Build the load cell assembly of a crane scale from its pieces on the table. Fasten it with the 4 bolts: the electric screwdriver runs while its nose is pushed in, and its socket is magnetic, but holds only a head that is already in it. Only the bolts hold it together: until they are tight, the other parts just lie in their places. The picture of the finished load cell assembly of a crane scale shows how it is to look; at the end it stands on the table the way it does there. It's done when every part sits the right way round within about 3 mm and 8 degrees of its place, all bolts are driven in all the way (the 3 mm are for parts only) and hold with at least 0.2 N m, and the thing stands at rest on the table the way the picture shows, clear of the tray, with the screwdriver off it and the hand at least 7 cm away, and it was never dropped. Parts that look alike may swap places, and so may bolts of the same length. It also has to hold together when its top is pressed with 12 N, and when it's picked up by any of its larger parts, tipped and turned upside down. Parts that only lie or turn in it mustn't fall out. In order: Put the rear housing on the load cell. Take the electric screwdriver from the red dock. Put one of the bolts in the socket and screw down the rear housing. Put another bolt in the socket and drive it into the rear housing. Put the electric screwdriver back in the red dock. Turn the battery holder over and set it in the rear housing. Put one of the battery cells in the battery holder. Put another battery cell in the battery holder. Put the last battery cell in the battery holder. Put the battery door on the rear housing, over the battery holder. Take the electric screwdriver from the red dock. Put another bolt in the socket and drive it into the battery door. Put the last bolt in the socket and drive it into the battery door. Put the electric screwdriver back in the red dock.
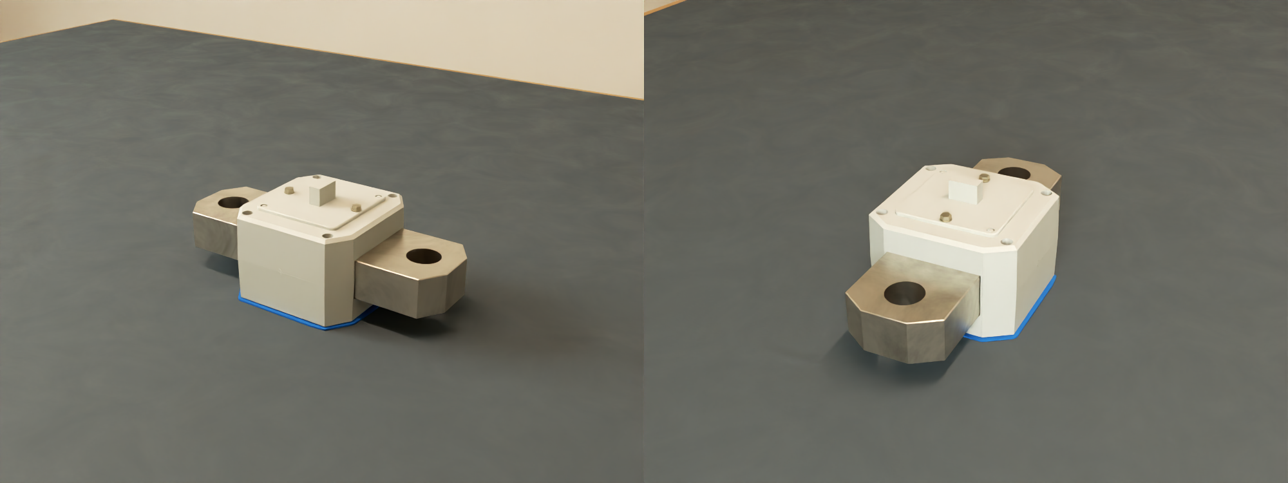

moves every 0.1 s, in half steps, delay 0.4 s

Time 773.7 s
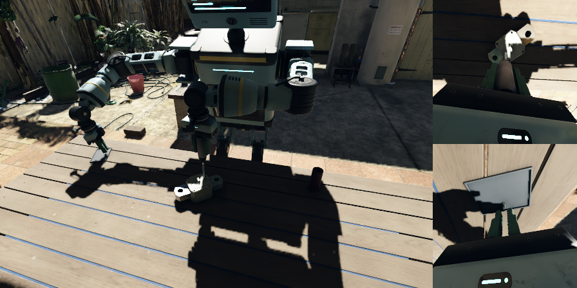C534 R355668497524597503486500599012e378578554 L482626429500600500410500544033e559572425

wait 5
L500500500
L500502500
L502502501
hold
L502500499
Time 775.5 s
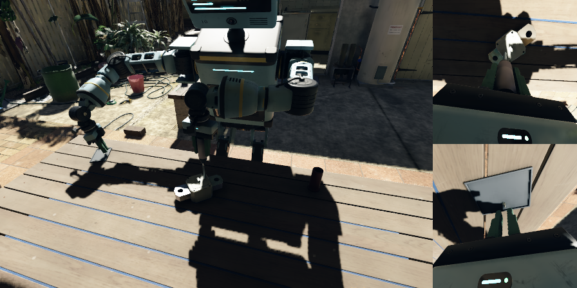C534 R355668497524597503486500599012e378578554 L482627429500600500410500544033e559573425

hold
hold
hold
hold
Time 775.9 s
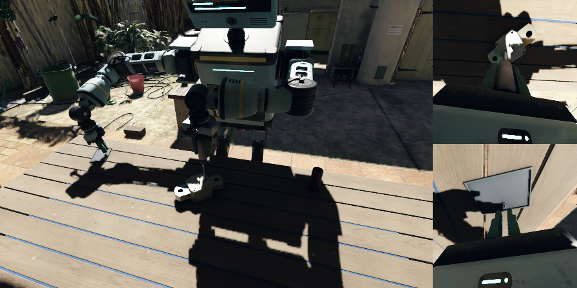C534 R355668498524597503486500599012e378578554 L482628429500600500410500544033e559573425

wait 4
L500506500
L500508500
L500510500
hold
L499508498
L499510498
hold
hold
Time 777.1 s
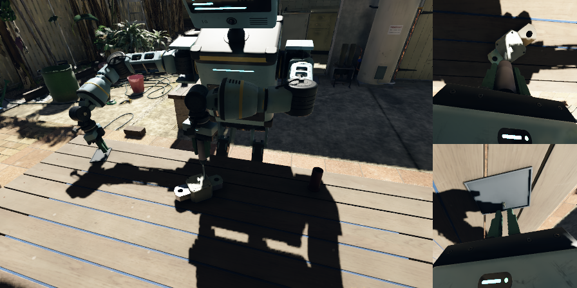C534 R355668497524597503486500599012e378578554 L482628429500600500410500544033e559574425

L500510500
hold
hold
L500510500
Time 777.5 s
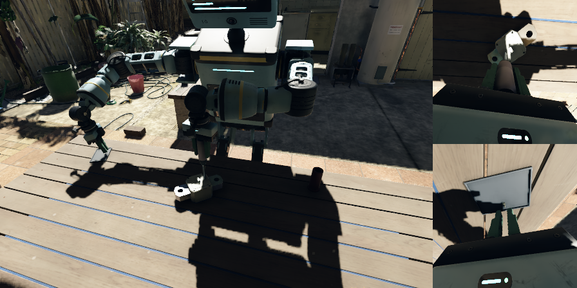C534 R355668498524597503486500599012e378578554 L482628429500600500410500544033e559574425

hold
hold
L500510500
hold
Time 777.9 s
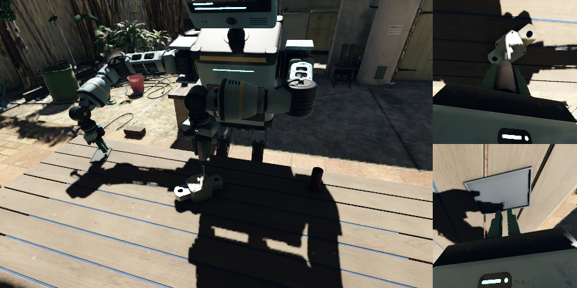C534 R355668498524597503486500599012e378578554 L482629429500600500410500544033e559574425

L500512500
hold
hold
hold
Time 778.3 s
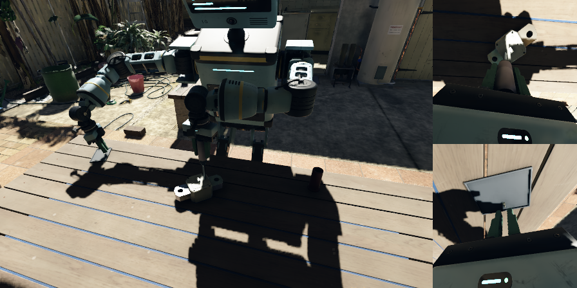C534 R355668498524597503486500599012e378578554 L482629429500600500410500544033e559574425

hold
hold
L500512500
hold
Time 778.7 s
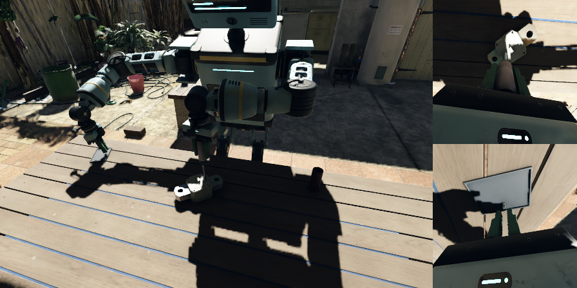C534 R355668498524597503486500599012e378578554 L482629429500600500410500544033e559574425

hold
hold
hold
hold
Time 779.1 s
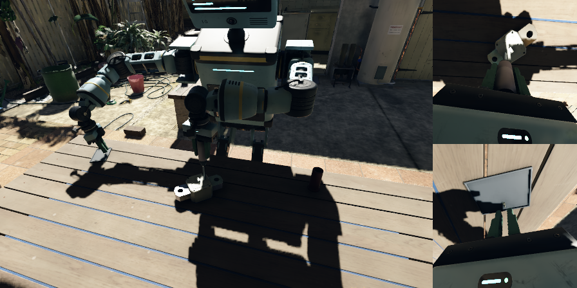C534 R355668498524597503486500599012e378578554 L482629429500600500410500544033e559574425

hold
hold
L499512498
hold
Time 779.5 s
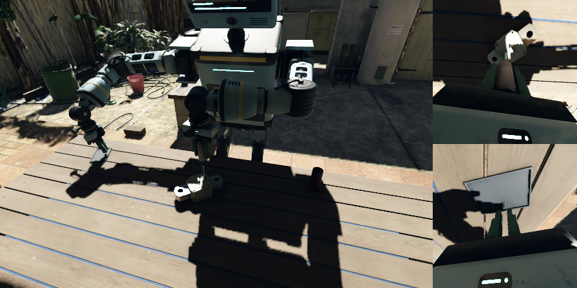C534 R355668498524597503486500599012e378578554 L482629429500600500410500544033e559574425

L500510500
hold
hold
L500512500
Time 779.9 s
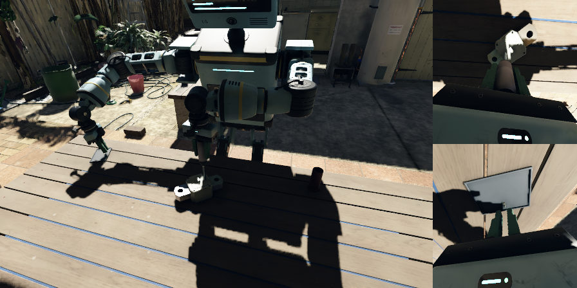C534 R355668498524597503486500599012e378578554 L482630429500600500410500544033e559574425

hold
hold
hold
hold
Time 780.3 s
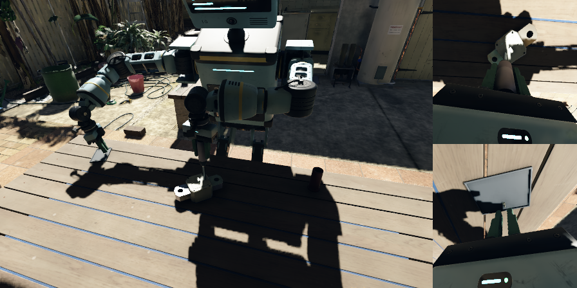C534 R355668498524597503486500599012e378578554 L482630429500600500410500544033e559574425

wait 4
Le501548502
hold
hold
hold
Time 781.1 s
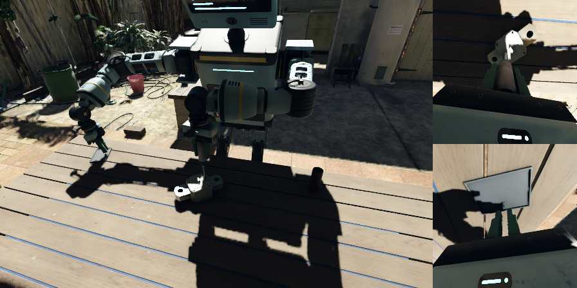C534 R355668498524597503486500599012e378578554 L482630429500600500410500544033e559574425

hold
hold
L499510498
L499502498
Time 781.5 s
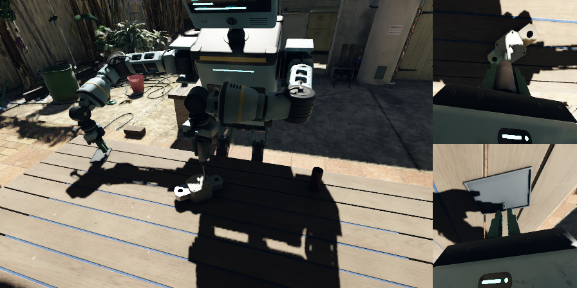C534 R355668497524597503486501599012e378578554 L482630429500600500410500544033e558580426

L499492498
L500472500
L500448500
L521426492500498500500
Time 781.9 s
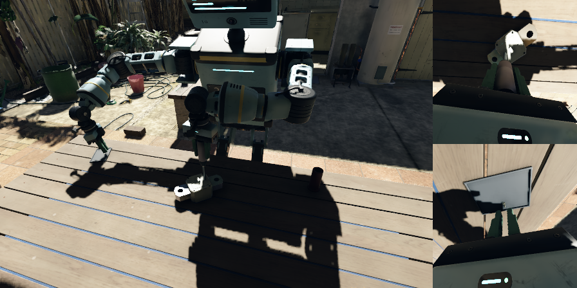C534 R355668498524597503486500599012e378578554 L482630429500600500410500544033e558579426

R501500502 L545422483500494500500
L571430473500490500500
L586444467502486499500e584454488
L590452466502486499500
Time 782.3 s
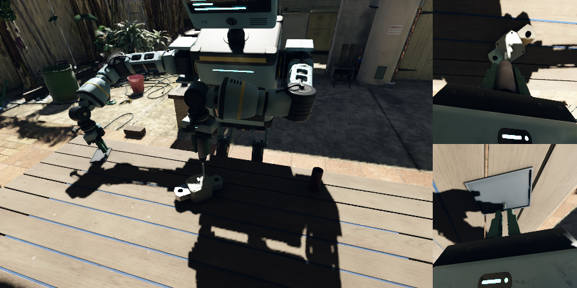C534 R355668497524597503486500599012e378578554 L482624429500600500410500544033e558576426

L586450467500486500500e583466499
L571456471500488500500
L556470477502490499500e552464508
L532484487
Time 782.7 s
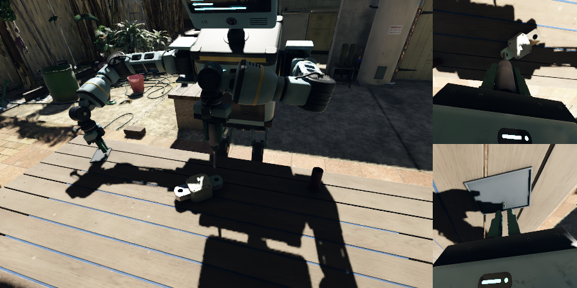C534 R355668497524597503486500599012e378578555 L495609423500600500407500538033e571568423

L511492495
hold
hold
hold
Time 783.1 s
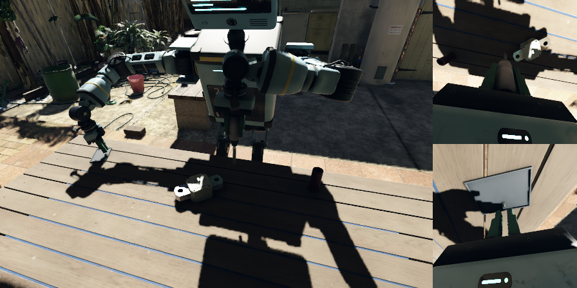C534 R355668498524597503486500599012e378578555 L511600417499600501404499529033e587561424

hold
hold
hold
hold
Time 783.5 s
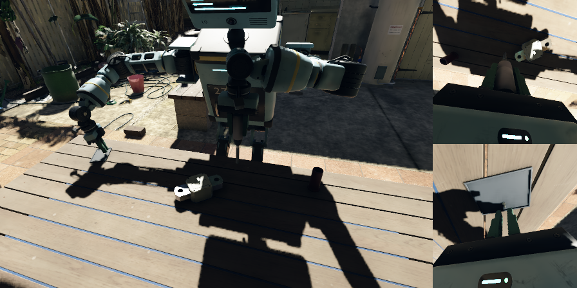C534 R355668497524597503486500599012e378578554 L513599417500600501404499529033e588560424

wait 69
R501504502
R501510504
R503512503
R502510501
R502506501
R501506502
R501506502
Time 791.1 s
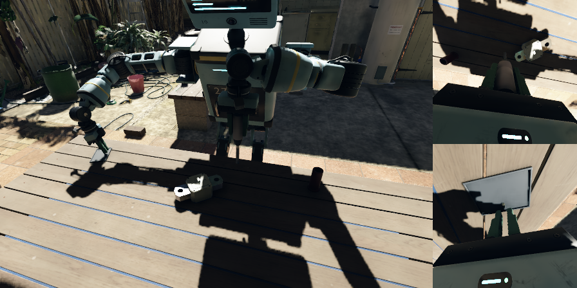C534 R355669498524597503486500599012e378578554 L513600417500600501404499529033e588560424

R500506500
R500506500
R498506501
R498506501
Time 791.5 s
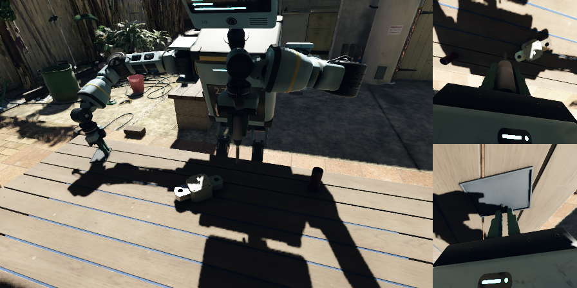C534 R356671498524597503486500599012e378578554 L513600417500600501404499529033e588560424

R500506500
R500500500
hold
hold
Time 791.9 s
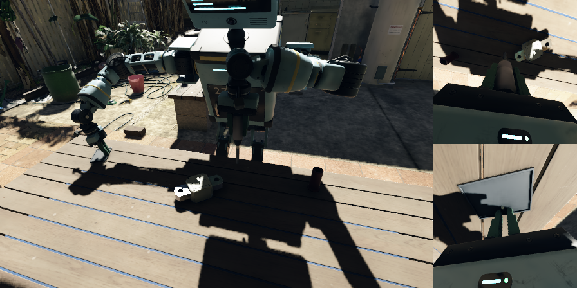C534 R355672498524597503486500599012e378579553 L513600417500600501404499529033e588560424

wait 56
R500500500500502500488
hold
R501500502500500500500
hold
hold
hold
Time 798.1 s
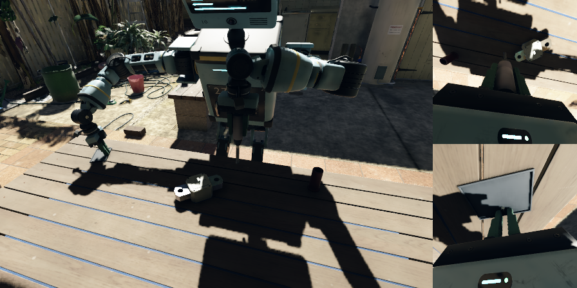C534 R355672498524597503487500599012e378579553 L513600417500600501404499529033e588560424

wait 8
R500500500500500500509
R501484498
R503458495500500500509
R525448486501486502509
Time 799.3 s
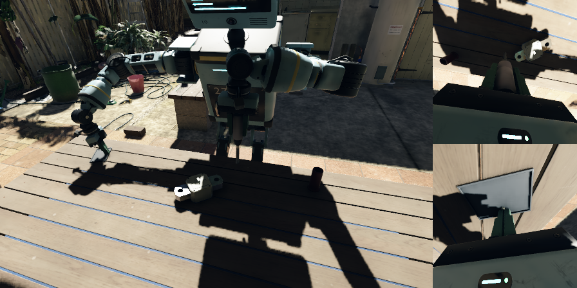C534 R355672498524597503487500599001e378579553 L513600417500600501404499529033e588560424

R559456473499464504509
R579472458498448507500
R588482452498440507509
R588490452496438507500
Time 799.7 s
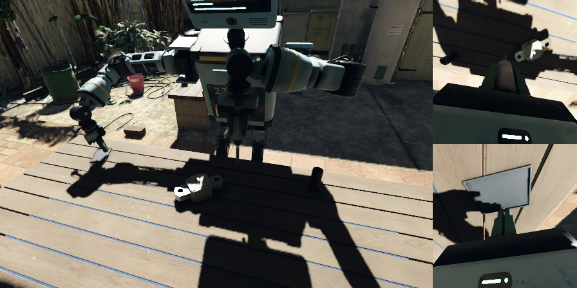C534 R356666498524597503486500599002e378578555 L513600416500600501404499529033e588560424

R588492452495438506500
R586490452493438506500
R584488453493436506500
R584488453493436504500e497498447
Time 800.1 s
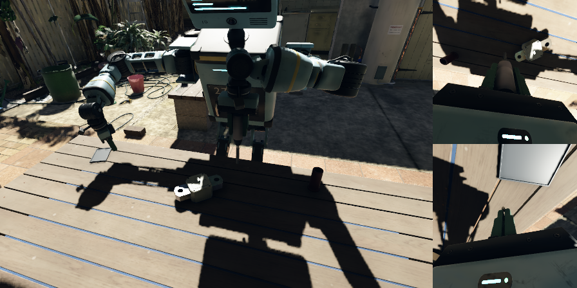C534 R376660487514598510443500582002e377577553 L513600416500600501404499529033e588560424

R586486452492438502500
R586486452492438502500
R586490452492436500500
R585492450489438499500
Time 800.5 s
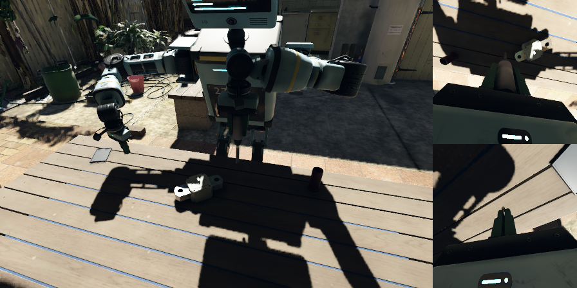C534 R392658478506599510414500552002e377578546 L513600417500600501404499529033e588560424

R587492450489438499500e512498426
R589490449491436498500
R589488449491438498500
R592488450491438496500
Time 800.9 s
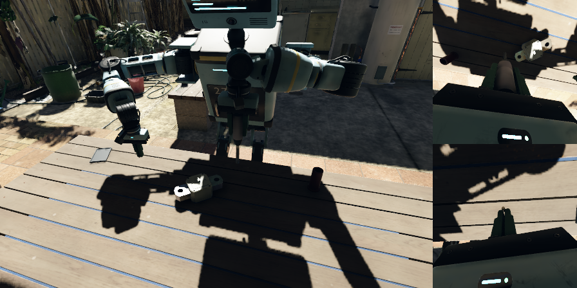C534 R413655466500600504400500500002e378579529 L513600416500600501404499529033e588560424

R594488452492438494500
R594490450491438492500e536496423
R593488448489440491500
R595488445485446486500
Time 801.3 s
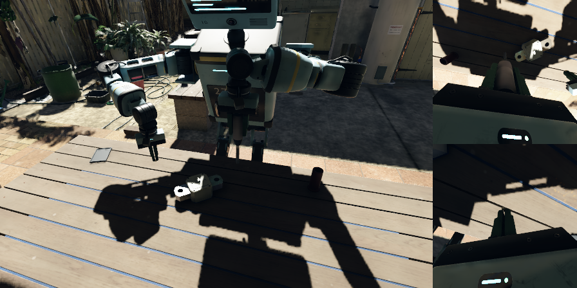C534 R431653456501600498409500459002e381578516 L513599416500600501404499529033e588560424

R597488447483454476500
R601488446480462466500
R605486445477472457500e521528477
R607484446475480449500
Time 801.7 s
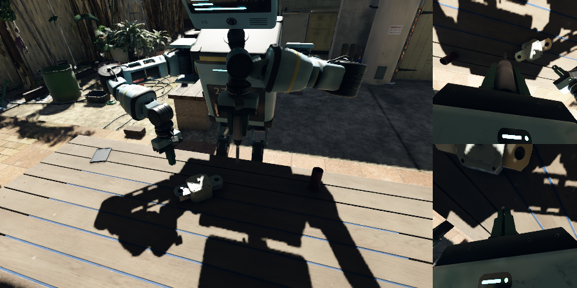C534 R452651445509599493437500422002e388578499 L513600416500600501404499529033e588560424

R602484450473486443500
R600484450476490438500
R600480450478492438500
R598476451478492440500
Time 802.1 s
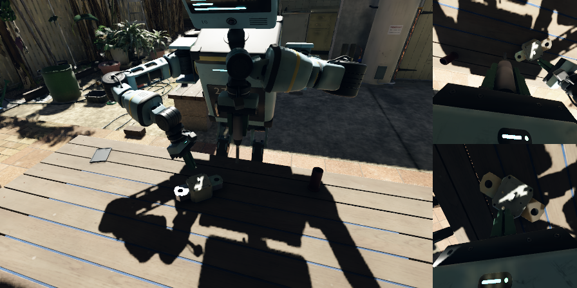C534 R475648433538591484460500408002e394583491 L513599417500600501404499529033e588560424

R594474452481492441500
R578472459484496453500
R552468472492500471500
R530474487496500487500
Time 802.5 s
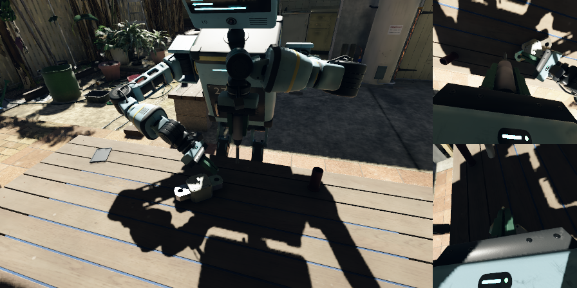C534 R497644423574563476469500405002e399597489 L513600417500600501404499529033e588560424

R512490497
hold
hold
hold
